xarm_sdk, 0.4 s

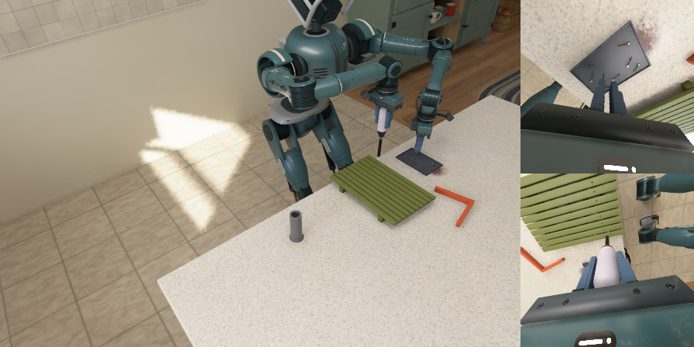R 417 -20 217, 1 0 -100, -100 0 -1, 33. L 473 134 65, 0 -8 -100, 65 -75 6, 9. Base. Camera 1204 -991 1010, -67 38 -64, 56 83 -9
right.set_servo_cartesian([417.0, -20.3, 217.3, -179.6, 0.1, -89.9])
right.set_gripper_position(257)
left.set_servo_cartesian([472.6, 134.3, 65.0, 176.6, 3.0, 40.7])
left.set_gripper_position(72)
base.move(0.0, 0.0, 0.0)

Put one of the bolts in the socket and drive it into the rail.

right.set_servo_cartesian([417.0, -20.1, 218.4, -179.6, 0.1, -89.9])
right.set_gripper_position(0)
left.set_servo_cartesian([472.9, 141.4, 43.7, 180.1, -0.1, 38.3])
left.set_gripper_position(75)
